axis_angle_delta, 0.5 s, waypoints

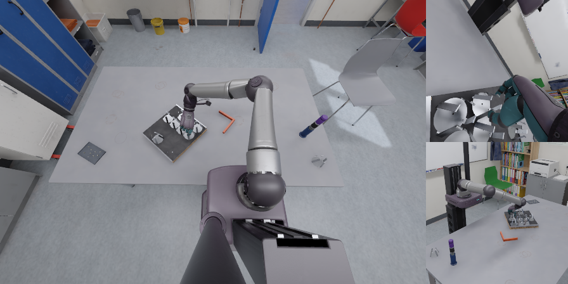R 418 312 94, -6 30 -95, -100 -9 4, 23, tips 15 20 124, 15 72 125, 6 45 63, -10 43 56, -22 42 51. Base. Camera 3 156 848, 41 1 -91, 1 -100 0

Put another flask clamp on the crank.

position: -0.1 0.1 -1.2; rotation: -0.87 -0.49 -0.01 0.8; gripper: 0.8; thumb: 0.1 1.1 -0.2; index: 0.1 -0.9 -0.2; middle: 0.0 0.0 0.0; ring: -0.1 0.0 0.0; little: 0.1 -0.1 0.1
base: 0.0 0.0 0.0
